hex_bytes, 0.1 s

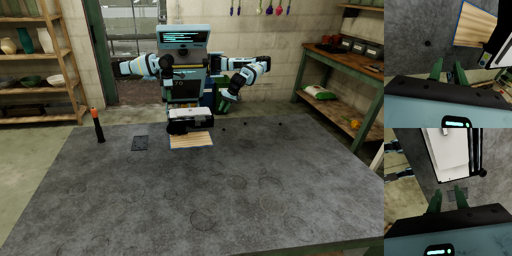R -134 552 1187, 1 100 -2, 13 -2 -99, 31. L 195 672 1269, -39 92 -4, -91 -40 -11, 27. Base. Camera 1593, 0 54 84, 100 0 0

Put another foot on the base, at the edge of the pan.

800800800800800800B867FE78D8D18E48017FFC01800800800
